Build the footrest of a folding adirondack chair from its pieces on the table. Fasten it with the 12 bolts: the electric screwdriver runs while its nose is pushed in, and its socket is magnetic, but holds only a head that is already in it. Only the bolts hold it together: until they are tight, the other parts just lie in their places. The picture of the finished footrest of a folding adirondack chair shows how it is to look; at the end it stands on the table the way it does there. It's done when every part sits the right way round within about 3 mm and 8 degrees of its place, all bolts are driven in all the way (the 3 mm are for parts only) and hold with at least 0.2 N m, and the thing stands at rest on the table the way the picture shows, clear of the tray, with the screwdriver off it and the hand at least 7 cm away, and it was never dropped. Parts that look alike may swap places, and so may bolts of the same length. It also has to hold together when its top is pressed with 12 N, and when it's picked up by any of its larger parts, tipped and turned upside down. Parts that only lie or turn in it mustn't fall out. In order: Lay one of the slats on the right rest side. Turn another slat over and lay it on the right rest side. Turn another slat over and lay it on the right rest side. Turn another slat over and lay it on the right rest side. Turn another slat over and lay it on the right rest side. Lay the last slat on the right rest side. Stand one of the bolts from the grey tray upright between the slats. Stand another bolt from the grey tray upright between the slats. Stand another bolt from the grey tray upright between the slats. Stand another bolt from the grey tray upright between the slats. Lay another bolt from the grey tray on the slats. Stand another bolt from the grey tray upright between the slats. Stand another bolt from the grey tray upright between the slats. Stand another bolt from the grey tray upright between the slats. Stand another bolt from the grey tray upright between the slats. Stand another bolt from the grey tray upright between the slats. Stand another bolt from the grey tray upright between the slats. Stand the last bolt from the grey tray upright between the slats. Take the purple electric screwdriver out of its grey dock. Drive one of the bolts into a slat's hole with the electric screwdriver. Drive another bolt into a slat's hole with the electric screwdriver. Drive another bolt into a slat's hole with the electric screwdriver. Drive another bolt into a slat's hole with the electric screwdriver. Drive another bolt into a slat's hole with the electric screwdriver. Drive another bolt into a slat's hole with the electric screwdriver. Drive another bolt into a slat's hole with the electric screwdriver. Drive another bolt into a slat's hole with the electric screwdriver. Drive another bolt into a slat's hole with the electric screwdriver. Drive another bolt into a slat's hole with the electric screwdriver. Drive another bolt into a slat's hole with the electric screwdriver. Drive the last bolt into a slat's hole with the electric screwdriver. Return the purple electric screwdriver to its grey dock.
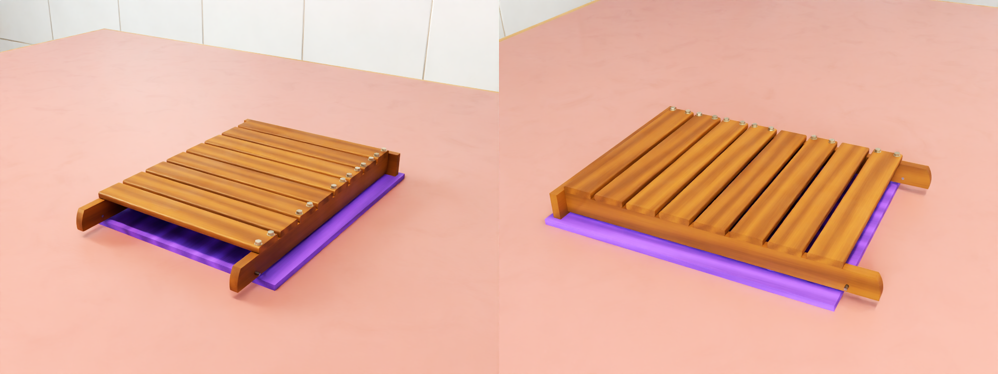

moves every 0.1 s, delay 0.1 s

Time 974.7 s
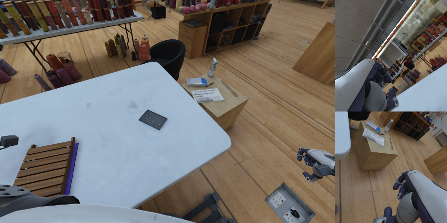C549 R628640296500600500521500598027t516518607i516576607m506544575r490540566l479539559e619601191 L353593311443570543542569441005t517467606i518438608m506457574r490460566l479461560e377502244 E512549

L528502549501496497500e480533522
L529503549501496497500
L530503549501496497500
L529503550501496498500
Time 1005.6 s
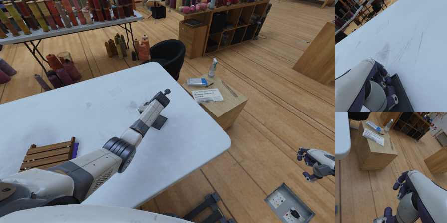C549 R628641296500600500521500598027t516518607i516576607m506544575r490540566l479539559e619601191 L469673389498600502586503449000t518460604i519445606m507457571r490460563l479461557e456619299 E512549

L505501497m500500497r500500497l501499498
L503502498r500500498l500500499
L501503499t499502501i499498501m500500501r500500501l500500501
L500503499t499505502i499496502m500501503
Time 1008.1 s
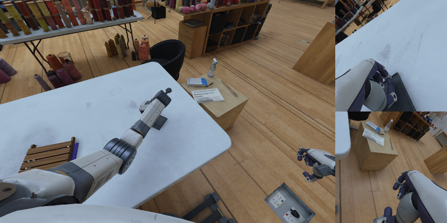C549 R628640296500600500521500598027t516518607i516576607m506544575r490540566l479539559e619601191 L470671388498600502586503449000t518458606i520448607m506455564r490457557l478459552e457620299 E512549

Li500504498m500499499
Lm500500499
hold
Lt501494497
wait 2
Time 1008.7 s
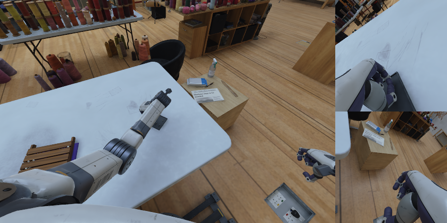C549 R628641296500600500521500598027t516518607i516576607m506544575r490540566l479539559e619601191 L470671388498600502586503449000t518457606i519448607m506455562r490457556l478458551e457620299 E512549

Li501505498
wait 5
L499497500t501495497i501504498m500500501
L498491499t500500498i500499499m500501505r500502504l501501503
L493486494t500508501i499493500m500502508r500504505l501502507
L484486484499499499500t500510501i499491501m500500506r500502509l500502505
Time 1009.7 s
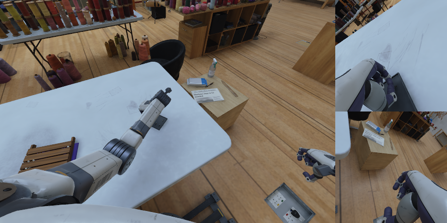C549 R628641296500600500521500598027t516518607i516576607m506544575r490540566l479539559e619601191 L469668387498600502586503449000t518459606i519446607m506456567r490459559l479460554e455621298 E512549

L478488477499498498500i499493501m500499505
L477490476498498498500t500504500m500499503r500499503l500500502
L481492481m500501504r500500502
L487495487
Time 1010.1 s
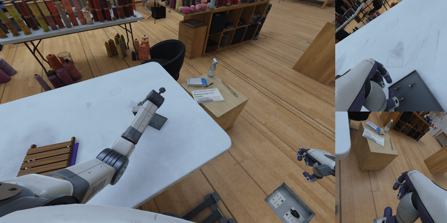C549 R628640296500600500521500598027t516518607i516576607m506544575r490540566l479539559e619601191 L462664380500600500587500450005t518467607i518439608m506456572r490459565l478461557e450625292 E512549

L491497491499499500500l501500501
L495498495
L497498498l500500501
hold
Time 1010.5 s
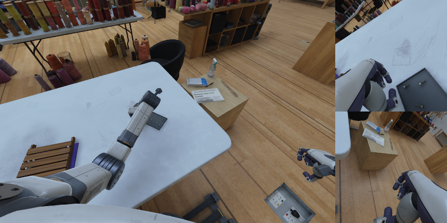C549 R628641296500600500521500598027t516518607i516576607m506544575r490540566l479539559e619601191 L459662376500600500587499451005t518467607i518438608m506457574r490460566l479461559e446627289 E512549

hold
L500500500
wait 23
L502501501
L506504506
L512506512501500501500t500499499i500501499
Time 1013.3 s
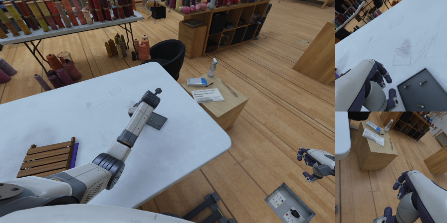C549 R628640296500600500521500598027t516518607i516576607m506544575r490540566l479539559e619601191 L459662377500600499587499451005t518468607i518438608m506457574r490460566l478461559e447627289 E512549

L520509520t500496498i500503498m500500498r500500498l501500499
L524510524501499502500t500495498i500504498m500500497r500500497l501500497
L522510522t501495498i501505498m500500497r500500497
L516511516501499501500m500500497r500500497l501500497
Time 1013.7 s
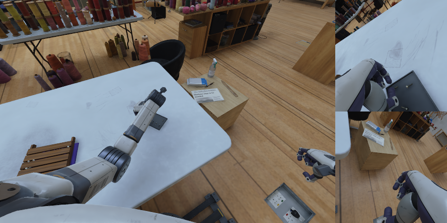C549 R628640296500600500521500598027t516518607i516576607m506544575r490540566l479539559e619601191 L465666383499600500588501452001t518464605i518441606m506457572r490460565l479460558e453623295 E512549

L509512509t500497499m500500497r500500497l501500498
L503512505t499504503i499497503m500500502r500500502l500501502
L501511502t499505503i499496503m500501503r500499504l500500504
L500509501
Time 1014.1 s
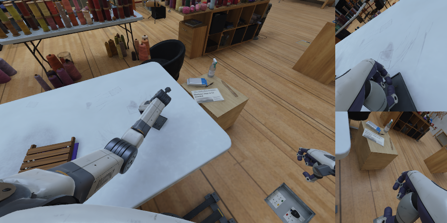C549 R628641296500600500521500598027t516518607i516576607m506544575r490540566l479539559e619601191 L469670388498600501588502453000t518461604i519444606m507457570r490460562l479461556e458619299 E512549

L501507500m500500502r500500502l500500502
L500504500t500499499i500501499m500499502
L500503499t500496498i500504498m500499500r500500499l500500499
L500503499t501493497i501506497m500500497r500500497l500500497
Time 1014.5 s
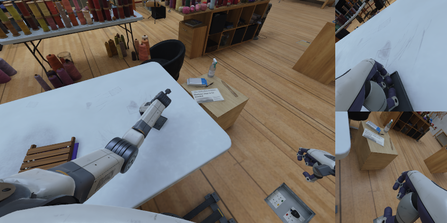C549 R628640296500600500521500598027t516518607i516576607m506544575r490540566l479539559e619601191 L470673388498600501588502452001t517465606i518441607m507457574r490460566l479461560e458619299 E512549

L500503499i501506498l501500497
R500500501 Li500503499m500500497r500500497l501499497
Lm500500497r500500497
L499502500t500498499i500501500m500500497r500500497l500500498
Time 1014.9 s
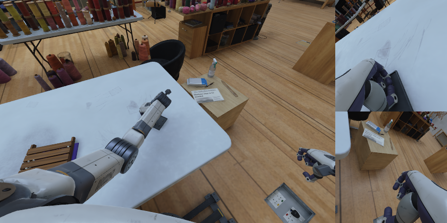C549 R628641296500600500521500598027t516518607i516576607m506544575r490540566l479539559e619601191 L470673388498600501588502452000t518460604i519446605m507457570r490460563l479461556e458619299 E512549

Lt500497499i500503499m500500497r500500497l500500498
Lm500500497r500500497l500500498
L499502500500500500500t500496499m500500497l500499498
Lr500499497l500499498
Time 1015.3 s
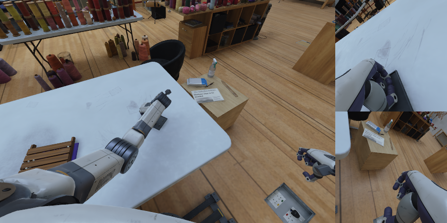C549 R628640297500600500521500598027t516518607i516576607m506544575r490540566l479539559e619601191 L470673388498600501588503452000t518460604i519446606m507457566r490460560l479460554e458619299 E512549

L499500500m500499498
L499498500i501503499l500499499
L499495501i501504499m500499499r499499499l500499499
L499491500m500499499
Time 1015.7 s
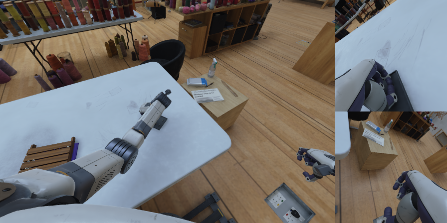C549 R628640296500600500521500598027t516518607i516576607m506544575r490540566l479539559e619601191 L470673388498600501588503452000t518459605i519446606m507456564r490459557l479459552e458619299 E512549

L499490500t500496498i500505498r500498499
L500492500t500495498
L500496500i501505497
hold
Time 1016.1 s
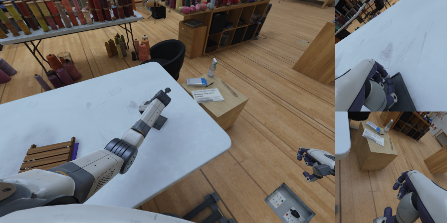C549 R628640297500600500521500598027t516518607i516576607m506544575r490540566l479539559e619601191 L469670388498600501588503452000t518459605i519446607m507455563r490457556l478458551e458619299 E512549

hold
Lr499500500
hold
hold
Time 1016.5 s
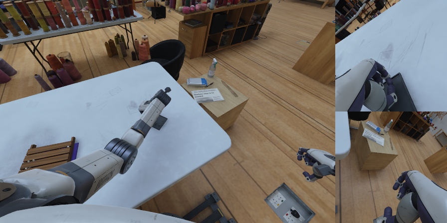C549 R628640296500600500521500598027t516518607i516576607m506544575r490540566l479539559e619601191 L469669388498600501588503452000t518459606i519446607m507455563r490457556l478458551e458619299 E512549

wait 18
Lt501496498
hold
hold
hold
L500499500
L500493500
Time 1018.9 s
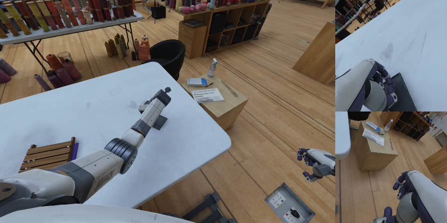C549 R628640296500600500521500598027t516518607i516576607m506544575r490540566l479539559e619601191 L469669388498600501588503452000t518459606i519446607m507455563r490457556l478458551e458619299 E512549

L500485499
L495480496500501501500
L488480491499503502500e484507494
L474486483498505502500
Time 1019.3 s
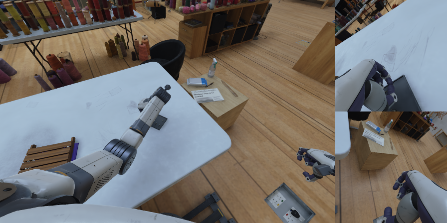C549 R628641296500600500521500598027t516518607i516576607m506544575r490540566l479539559e619601191 L467663386497600501587504451000t518459606i519446607m507455563r490457556l478458551e455621297 E512549

L462493476497507503500
L454499470496508504500
L453500468496509504500i501506496
L453499468496509504500
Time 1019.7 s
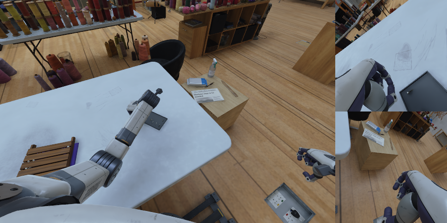C549 R628640296500600500521500598027t516518607i516576607m506544575r490540566l479539559e619601191 L451661375492600498581505442000t518459606i519446607m507455563r490457556l478458551e440628287 E512549

L455499468496509504500
L454498467496509504500e453505468
L454499467496509504500
L453499468496509504500
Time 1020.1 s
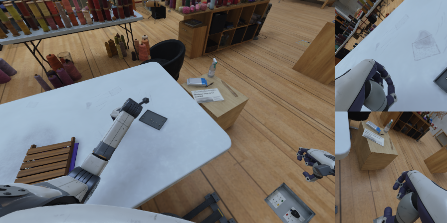C549 R628640296500600500521500598027t516518607i516576607m506544575r490540566l479539559e619601191 L435660364487599495574506433000t518459606i519447607m507455563r490457556l478458551e426631277 E512549

L454500468496509504500
L455499467496509504500
L454499466496509504500
L454499465496509504500e455481459
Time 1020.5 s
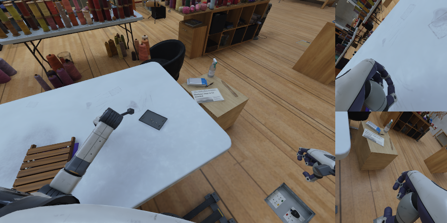C549 R628640296500600500521500598027t516518607i516576607m506544575r490540566l479539559e619601191 L414660349480598491563506423000t518459606i519447607m507455563r490457556l478458551e405628259 E512549

L454499465496509504500
L454499466496509504500
L454500468497508504500
L454500469497509504500
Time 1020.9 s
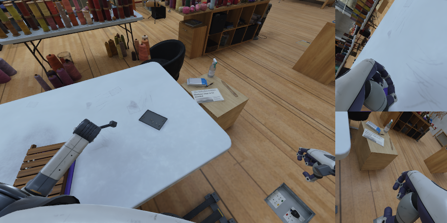C549 R628640296500600500521500598027t516518607i516576607m506544575r490540566l479539559e619601191 L399660337474596489554505416000t518459606i519447607m507455563r490457556l478458551e392621247 E512549

L454499469496509504500
L453499469496509504500
L453498470497509504500e478462462
L453498468497509504500
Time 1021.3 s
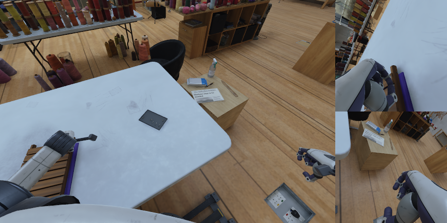C549 R628640296500600500521500598027t516518607i516576607m506544575r490540566l479539559e619601191 L378659324467594489542504409000t518459606i519447607m507455563r490457556l478458551e379604227 E512549

L453498467496509504500
L456499468496508504500e501479463
L459499471497508504500e513495464
L466499476498506503500e518504470
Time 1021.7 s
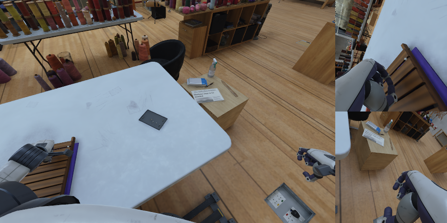C549 R628640296500600500521500598027t516518607i516576607m506544575r490540566l479539559e619601191 L360658311461591489530501405000t518459606i519447607m507455563r490457556l478458551e378595213 E512549

L473499481498505503500e515504478
L482500487499503502500e510503486
L487501490499502501500e507503491
L492500494499502501500e506504494
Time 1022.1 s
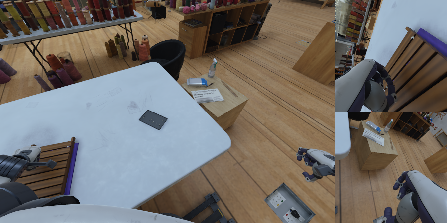C549 R628641296500600500521500598027t516518607i516576607m506544575r490540566l479539559e619601191 L352658305458590489525500403000t518459606i519447607m507455563r490457556l478458551e383596206 E512549

L496500497
L499501499e505506499
hold
hold
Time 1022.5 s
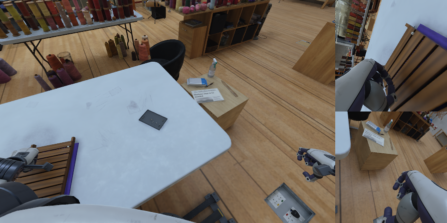C549 R628640296500600500521500598027t516518607i516576607m506544575r490540566l479539559e619601191 L350658305458590489524500403000t518459606i519447607m507455563r490457556l478458551e384598205 E512549

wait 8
Lt500496499
hold
hold
Lt500494497i500504499
